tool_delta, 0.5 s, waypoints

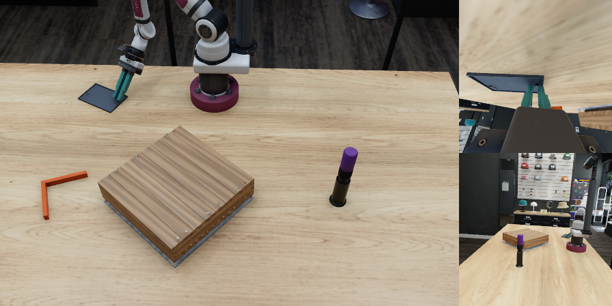R -399 1059 1227, -42 71 -57, 81 0 -59, 10. Camera 1080, -1 74 67, 100 1 0

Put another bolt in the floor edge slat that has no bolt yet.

R500498500497500497500
